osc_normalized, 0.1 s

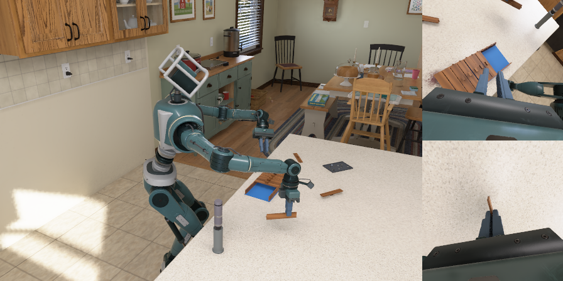R 431 -555 99, -2 -10 -99, -5 -99 10, 3. L 479 -88 185, -14 -70 -70, -99 3 16, 18. Base. Camera -147 -1762 985, 18 90 -39, 98 -20 0

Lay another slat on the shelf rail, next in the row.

[0.016, 0.143, 0.012, 0.107, -0.008, 0.006, 1.00, -0.031, -0.039, 0.004, -0.020, -0.157, -0.126, 0.67, 0.000, 0.000, 0.000]
